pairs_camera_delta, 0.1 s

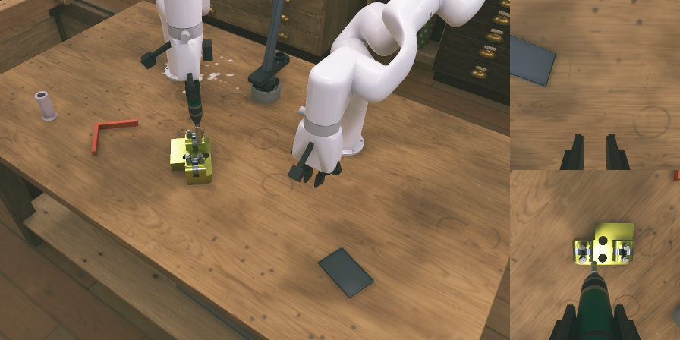R -153 -203 1098, -1 68 74, -11 -73 67, 35. L 136 10 1039, -1 70 72, -83 -41 39, 21. Camera 947, 1 -69 -72

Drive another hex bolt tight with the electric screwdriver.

R: position x=+3 y=+17 z=-16 rotation rx=-0.2 ry=+0.0 rz=+0.0 grip=-34 | L: position x=+0 y=+0 z=+0
